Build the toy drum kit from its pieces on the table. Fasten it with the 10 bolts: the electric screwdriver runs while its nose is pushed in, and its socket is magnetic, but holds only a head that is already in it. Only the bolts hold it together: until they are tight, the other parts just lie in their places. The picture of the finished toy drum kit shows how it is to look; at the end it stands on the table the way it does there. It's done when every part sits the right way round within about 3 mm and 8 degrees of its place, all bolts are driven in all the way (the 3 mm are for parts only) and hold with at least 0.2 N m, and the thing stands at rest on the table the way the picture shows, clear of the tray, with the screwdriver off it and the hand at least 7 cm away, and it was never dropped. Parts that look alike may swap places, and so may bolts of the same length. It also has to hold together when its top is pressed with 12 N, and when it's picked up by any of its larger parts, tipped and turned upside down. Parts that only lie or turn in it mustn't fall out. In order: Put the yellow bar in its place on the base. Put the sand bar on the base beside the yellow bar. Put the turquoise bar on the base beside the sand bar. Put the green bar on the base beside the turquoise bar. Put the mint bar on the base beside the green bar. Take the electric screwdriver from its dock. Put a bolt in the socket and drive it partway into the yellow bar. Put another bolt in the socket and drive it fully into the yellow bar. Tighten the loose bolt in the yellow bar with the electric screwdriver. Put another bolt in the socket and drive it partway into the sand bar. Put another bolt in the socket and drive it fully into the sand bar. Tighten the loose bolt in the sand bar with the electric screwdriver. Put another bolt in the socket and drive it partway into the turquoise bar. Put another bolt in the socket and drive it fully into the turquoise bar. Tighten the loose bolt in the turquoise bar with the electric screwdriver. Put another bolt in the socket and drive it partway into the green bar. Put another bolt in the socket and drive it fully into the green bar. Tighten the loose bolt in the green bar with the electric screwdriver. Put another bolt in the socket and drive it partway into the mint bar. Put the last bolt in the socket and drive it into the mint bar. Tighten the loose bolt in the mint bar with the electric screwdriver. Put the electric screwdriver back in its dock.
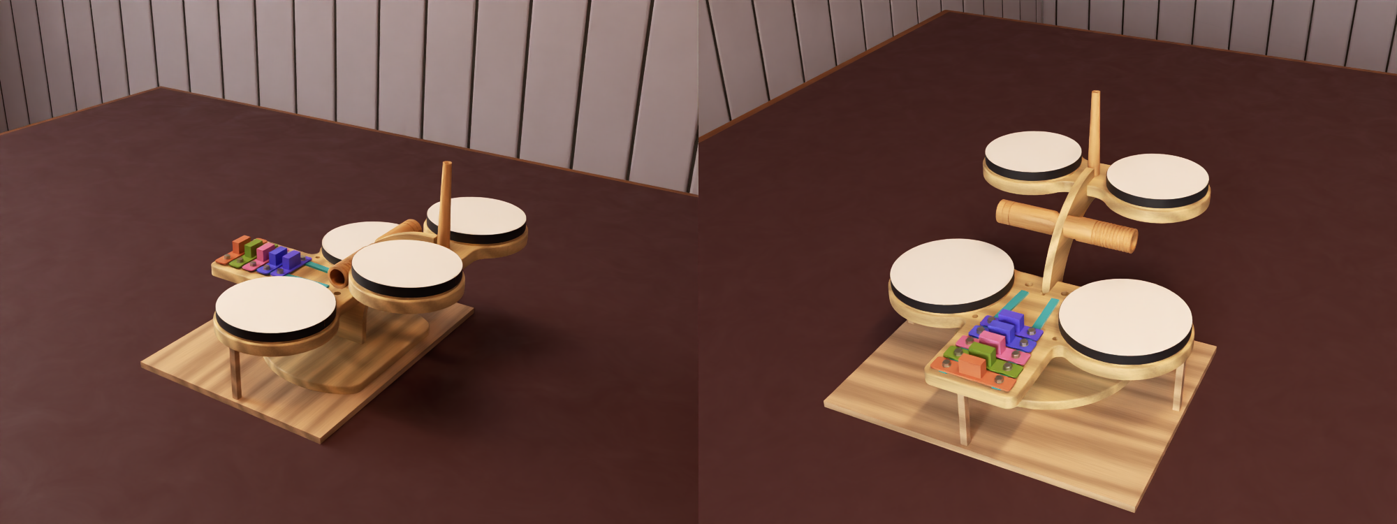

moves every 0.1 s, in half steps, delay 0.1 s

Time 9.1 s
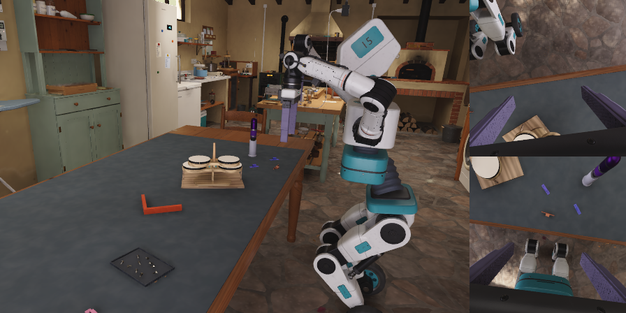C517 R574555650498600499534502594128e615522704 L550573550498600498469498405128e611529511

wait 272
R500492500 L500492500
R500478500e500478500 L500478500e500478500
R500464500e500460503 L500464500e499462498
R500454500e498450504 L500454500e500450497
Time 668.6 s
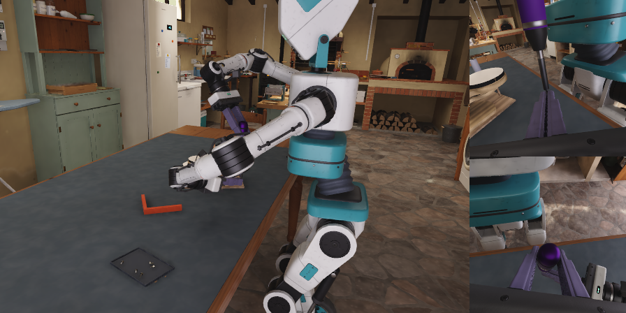C517 R513573539551579466443502418035e523510623 L510614539574528561564498423002e502562446

R499498506499492498500
R498498504499488498500
R497498500500488500500
hold
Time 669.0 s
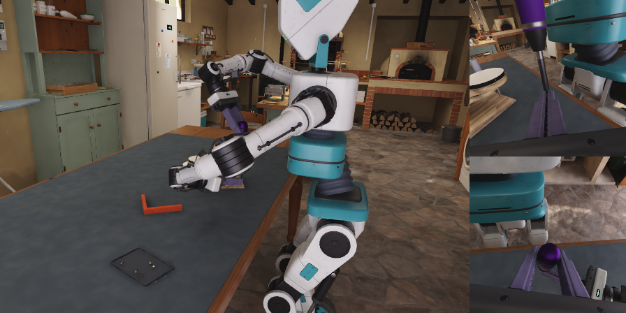C517 R512573540554578469448501414035e522511622 L510614539574528561564498423002e502562446

R502498496501502502500
R502498499500510500500
R500498500498518501500
R498498501499518498500
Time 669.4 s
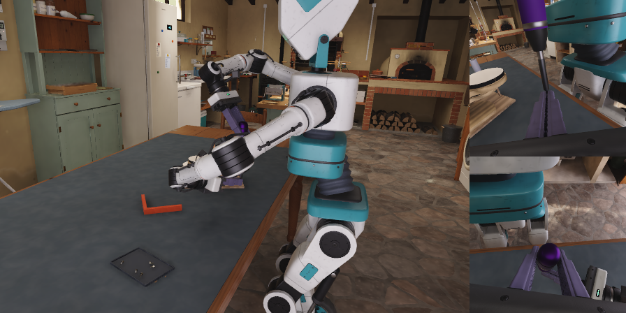C517 R513573539551579466444501417035e523510623 L510615539574528561564498423002e502562446

R498498501499514498500
R497500500
R499498498500498500500
R500500500500492500500
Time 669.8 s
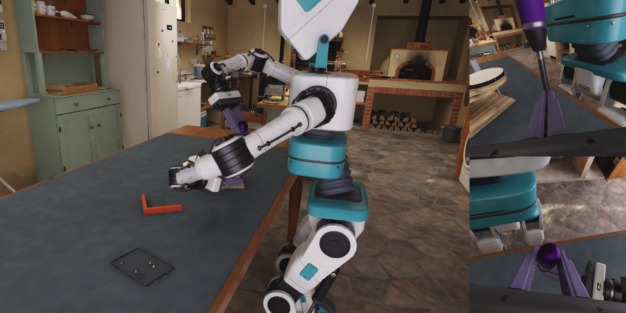C517 R512573539550579463439501421035e523510625 L510615539574528561564498423002e502562446

R500500500500490500500
R501500502500492500500
hold
hold
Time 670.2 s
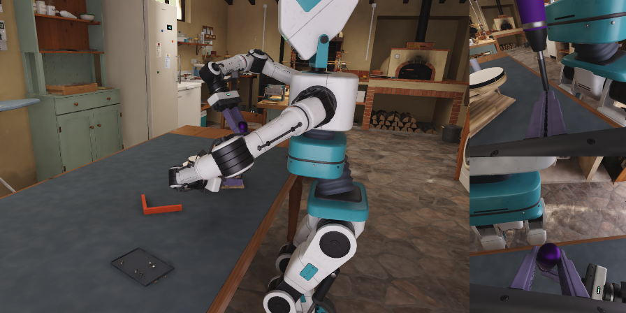C517 R512573539552579466444501417035e522510623 L510615539574528561564498423002e502562446

R500498500
hold
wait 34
L500500500502500499514
L500500500502500499511
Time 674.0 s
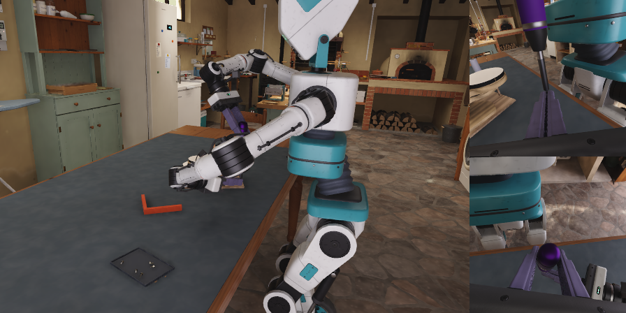C517 R512573539552579466444501417035e522510623 L510615539574528561564498423002e502562446

L500500500500500500500
hold
hold
R500490500 L492502493
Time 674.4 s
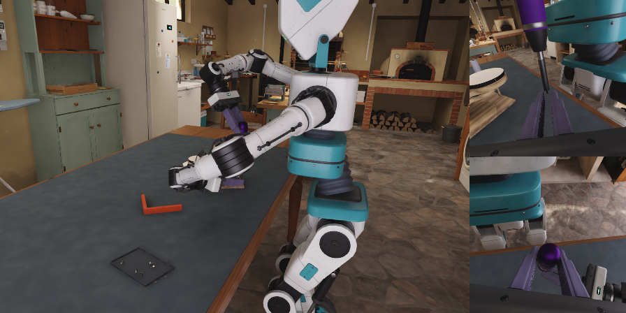C517 R512573539552579466444502417035e522510623 L510615539574527561564498423013e502562446

R500478503 L482502486
R491464522501508502500 L472484493493498500500
R482456546500518503500 L467460509486496501500
R476454568500526503500 L469436528480496500500
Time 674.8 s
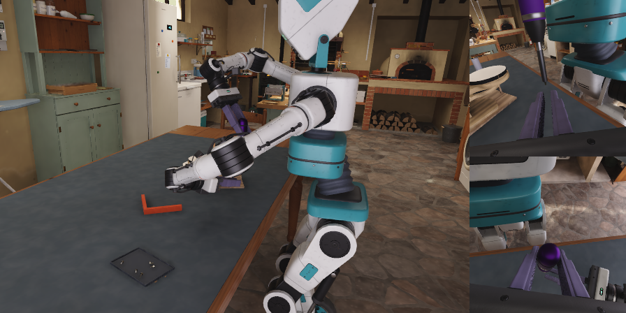C517 R512569541551579465442502419035e524508625 L506614537574529561565496424013e502561446

R472458580501530502500 L469422543474494499500
R468468588501534502500e549478576 L465418551470490500500
R468476591500534500500 L462422556468488504500
R465486593500536500500 L455432563465486506500
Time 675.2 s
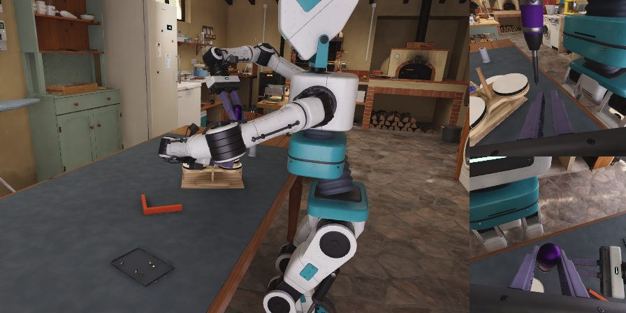C517 R505560560538580454423500437035e536502645 L498596547570542558569481431013e495550451

R463494595501536502500 L450444570463482507500e458438561
R463502595501534502500 L444460579462476509500
R463506595500536500500e548506554 L440472584462472513500
R463510595499536498500 L434486589466468518500
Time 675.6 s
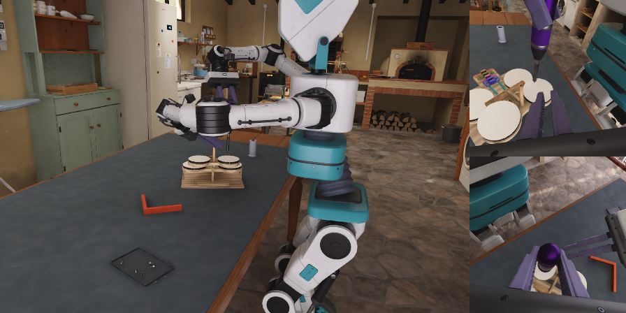C517 R497560581524580445408500460035e547504659 L486584563558562552580468449013e486536466

R465518593499534498500 L429500589470466520500
R465528591500534500500 L430516587474464522500
R464534586500534500500 L430530584479464523500
R467542584499530498500 L437548579486466525500e497478574
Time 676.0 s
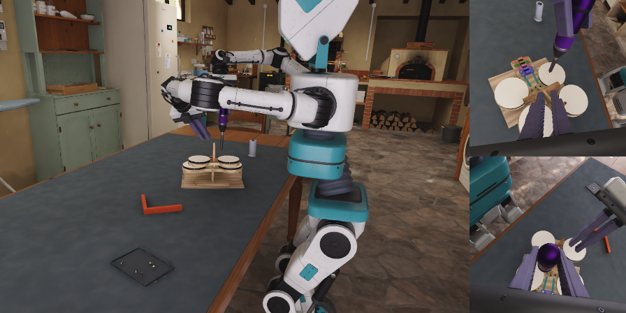C517 R489565601509579440401500486035e555509668 L472585583535580548593472478013e483527486

R471548579499528498500 L442566573491468524500
R478546564499524498500 L446578565497472522500
R484538542499516498500e510512513 L453586557500474520500
R491532522500508500500 L461586549501478519500
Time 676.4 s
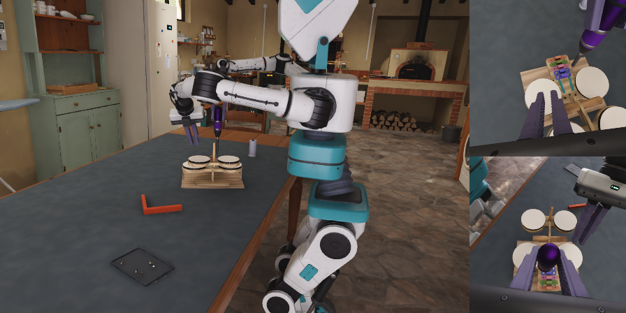C517 R483575616498578438400501505035e559514673 L460599599511587548599487501013e483528500

R496526508 L468580541502484516500
R501516502 L480564527503490510500
L490544510
L497528500501498502500
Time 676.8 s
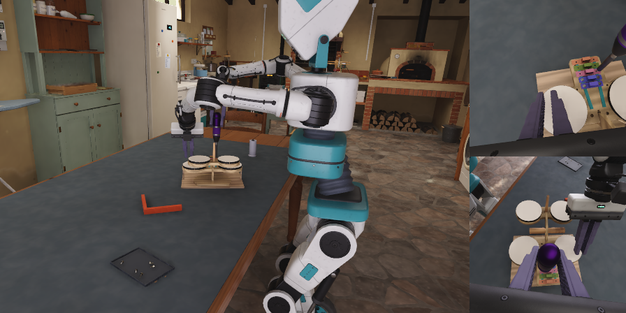C517 R483580618496578438400501507035e559515674 L454614607498587549599496511013e483534507

L500516497
R500498500 L502510499
L502510499
L502512499
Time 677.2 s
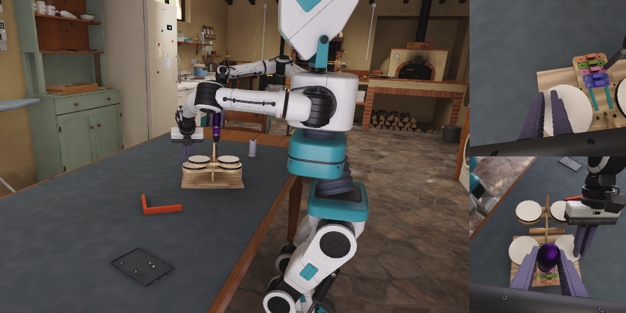C517 R483580618496579438400501507035e559515674 L454617606497587549599497511013e483535507

L502510499
L502510499
hold
hold
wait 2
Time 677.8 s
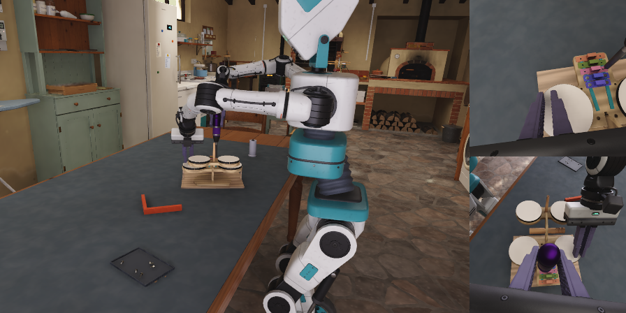C517 R483580618496579438400501507035e559515674 L454617606497587550599497511012e483535507

hold
hold
hold
hold
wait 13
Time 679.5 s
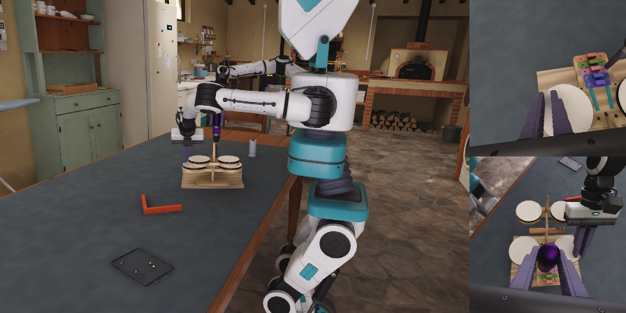C517 R483580618496579438400501507035e559515674 L454617606497587550599497511012e483535507

hold
hold
hold
hold
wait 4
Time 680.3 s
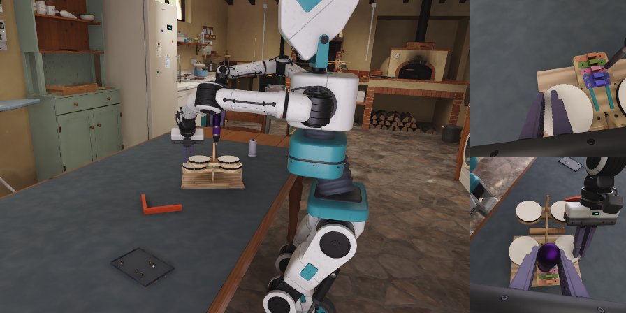C517 R483580618496579438400501507035e559515674 L454617606497587550599497511012e483535507

hold
hold
hold
hold
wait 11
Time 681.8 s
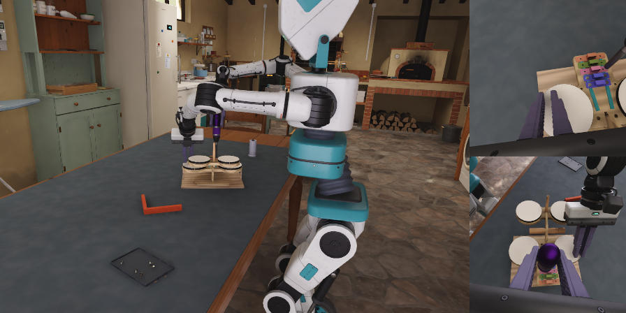C517 R483580618496579438400501507035e559515674 L454617606497587550599497511012e483535507

hold
hold
hold
hold
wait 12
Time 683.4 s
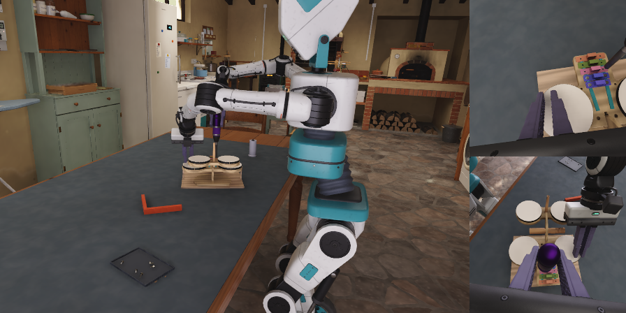C517 R483580618496579438400501507035e559515674 L454617606497587550599497511012e483535507

hold
hold
hold
hold
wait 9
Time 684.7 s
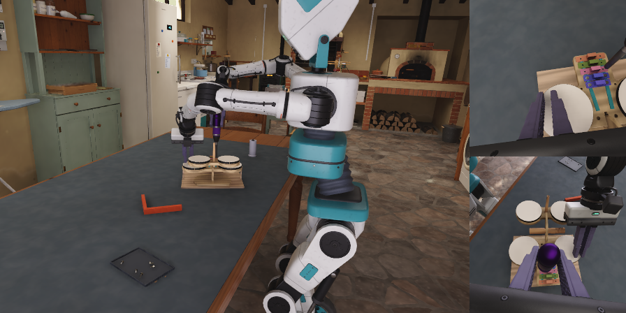C517 R483580618496579438400501507035e559515674 L454617606497587550599497511012e483535507

hold
hold
hold
hold
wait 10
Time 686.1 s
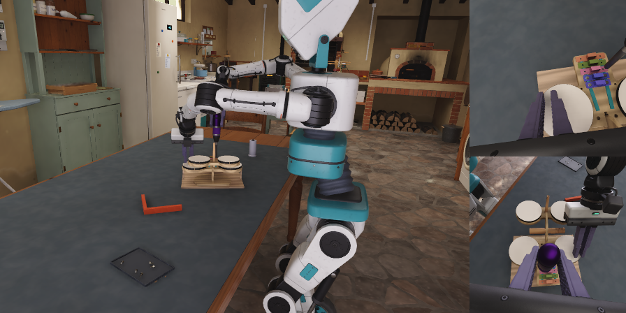C517 R483580618496579438400501507035e559515674 L454617606497587550599497511012e483535507

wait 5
R500500500
R500506503
R501510504
R501510504
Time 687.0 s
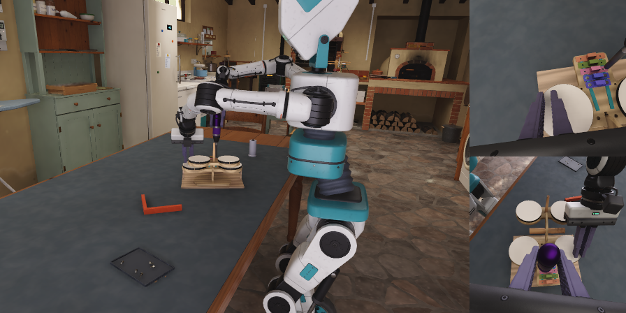C517 R483581618496579438400501507035e559516674 L454617606497587550599497511012e483535507

R501506502
R500506500
R498506501
hold
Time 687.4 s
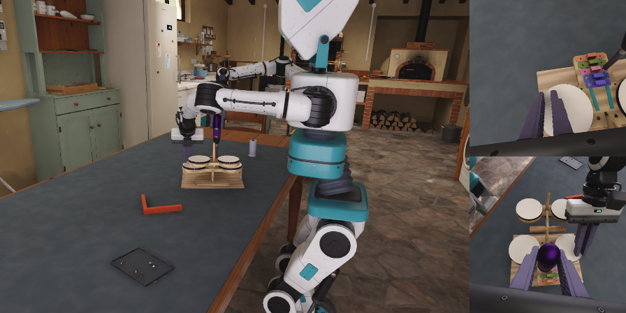C517 R483582618496579438400501507035e559516674 L454617606497587550599497511012e483535507

hold
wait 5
R500502500
R500496500
R498494501
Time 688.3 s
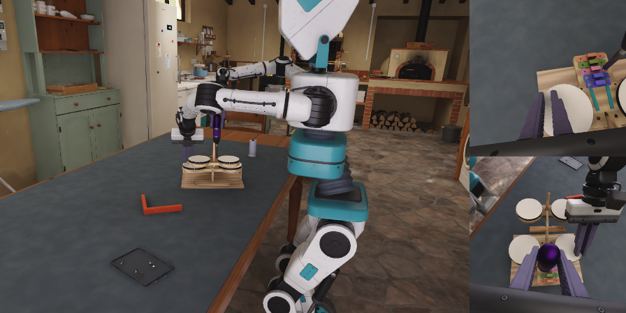C517 R483582618496579438400501507035e559516674 L454617606497587550599497511012e483535507

hold
R498498501
R500502500
R500504500
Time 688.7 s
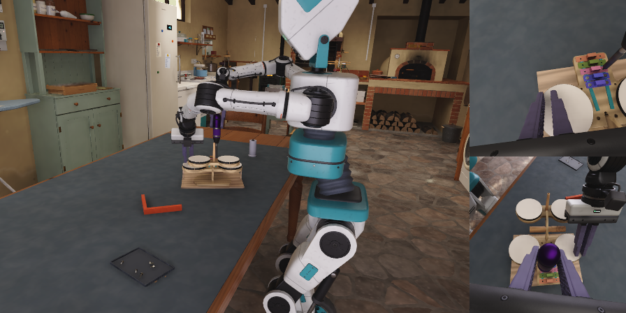C517 R483582619496579438400501507035e559516674 L454617606497587550599497511012e483535507

R500506503
R500506503
hold
hold
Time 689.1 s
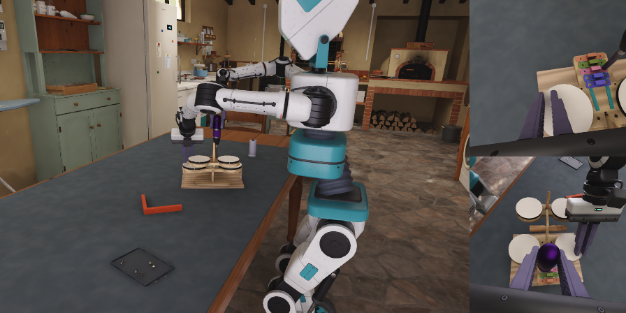C517 R483583619496579438400501507035e559517674 L454617606497587550599497511012e483535507

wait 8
R500500500
hold
R500500500
hold
R498500501
hold
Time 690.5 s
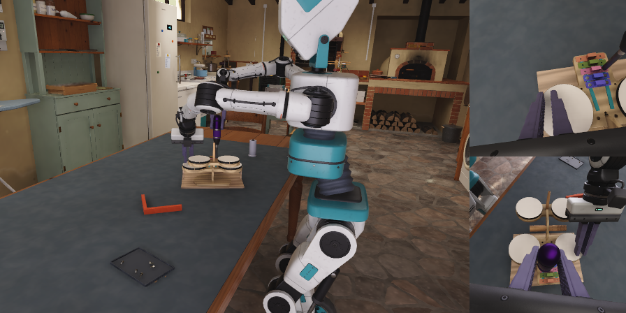C517 R483583619496579438400501507035e559517674 L454617606497587550599497511012e483535507

R497500500
R499500498
R500500497
R502500499
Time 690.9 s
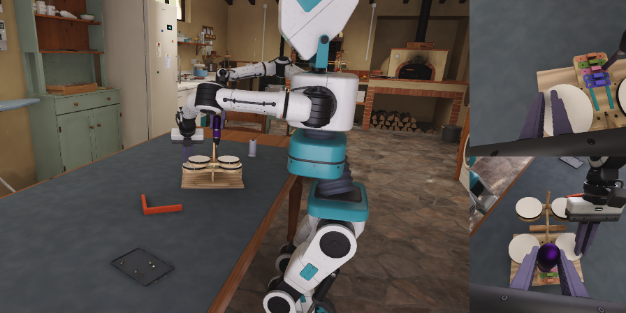C517 R483583619496579439400501507035e559517674 L454617606497587550599497511012e483535507

R501500502
R500500503
hold
R497502500
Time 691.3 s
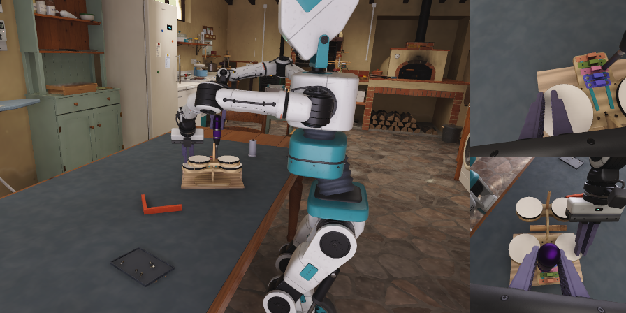C517 R483583619496579438400501507035e559517674 L454617606497587550599497511012e483535507

hold
hold
R500502500
hold
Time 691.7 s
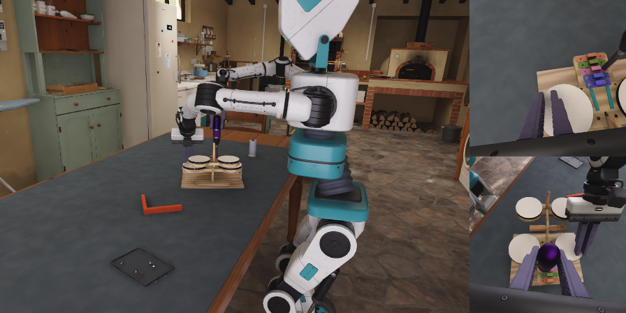C517 R483583619496579439400501507035e559517674 L454617606497587550599497511012e483535507

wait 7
R500498500
hold
R499496498
R497498500
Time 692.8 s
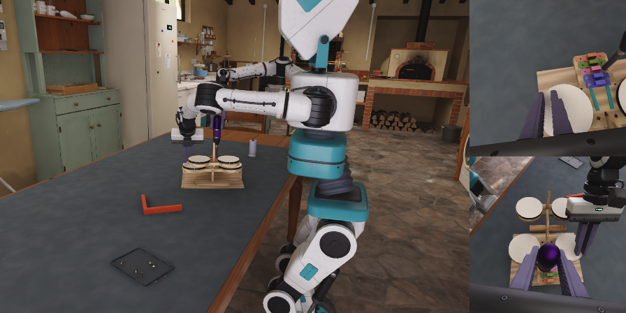C517 R483583619496579438400501507035e559517674 L454617606497587550599497511012e483535507

hold
R498500501
R499500498
hold
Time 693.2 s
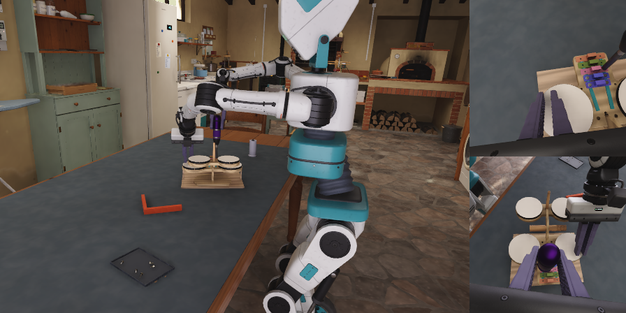C517 R483583619496579438400501507035e559517674 L454617606497587550599497511012e483535507

R500500497
R502500499
R501500502
R500500503
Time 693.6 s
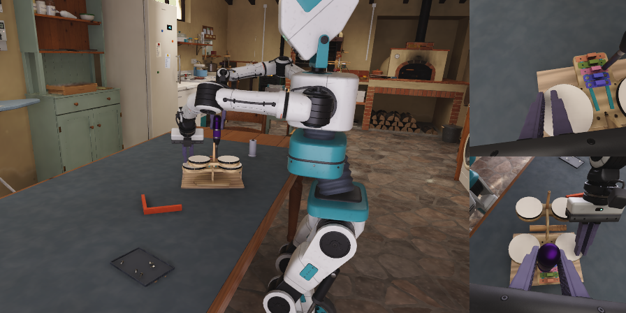C517 R483583618496579439400501507035e559517674 L454617606497587550599497511012e483535507

R497502502
R497502500
R499502498
R500502497
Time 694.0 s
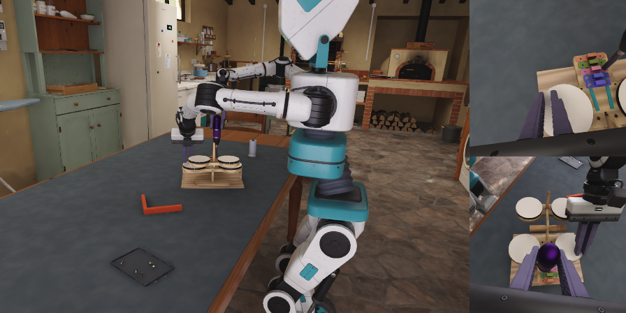C517 R483583619496579438400501507035e559517674 L454617606497587550599497511012e483535507

hold
R500502500
hold
hold
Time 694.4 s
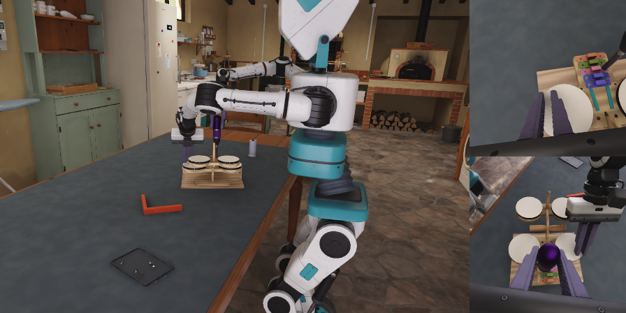C517 R483583619496579439400501507035e559517674 L454617606497587550599497511012e483535507

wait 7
R500506500
R499510498
R499512498
R499514498
